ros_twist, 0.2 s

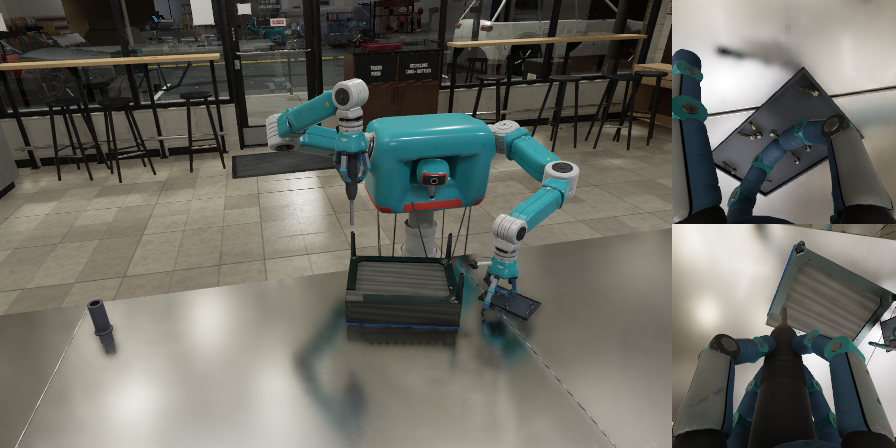R 420 -352 387, 1 0 -100, 59 81 0, 25, tips 0 -19 122, 18 0 122, 0 19 122, -19 0 122. L 517 64 27, 0 0 -100, -79 -62 0, 0, tips 0 4 111, 84 0 117, 0 -6 111, -80 0 119. Base. Camera 1484 -544 793, -89 12 -45, 15 99 -3

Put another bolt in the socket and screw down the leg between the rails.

right_twist: {linear: {x: 0.000, y: 0.000, z: 0.000}, angular: {x: 0.00, y: 0.00, z: 0.00}}
right_gripper: {position: 0.010}
right_thumb: {thumb_x: 0.000, thumb_y: 0.000, thumb_z: 0.000}
right_index: {index_x: 0.000, index_y: 0.000, index_z: 0.000}
right_middle: {middle_x: 0.000, middle_y: 0.000, middle_z: 0.000}
right_ring: {ring_x: 0.000, ring_y: 0.000, ring_z: 0.000}
left_twist: {linear: {x: 0.004, y: 0.001, z: 0.003}, angular: {x: 0.00, y: 0.00, z: 0.00}}
left_gripper: {position: 0.000}
left_thumb: {thumb_x: 0.000, thumb_y: 0.000, thumb_z: 0.000}
left_index: {index_x: -0.010, index_y: 0.000, index_z: 0.006}
left_middle: {middle_x: 0.000, middle_y: 0.000, middle_z: 0.000}
left_ring: {ring_x: 0.015, ring_y: 0.000, ring_z: 0.005}
cmd_vel: {linear: {x: 0.000, y: 0.000}, angular: {z: 0.00}}
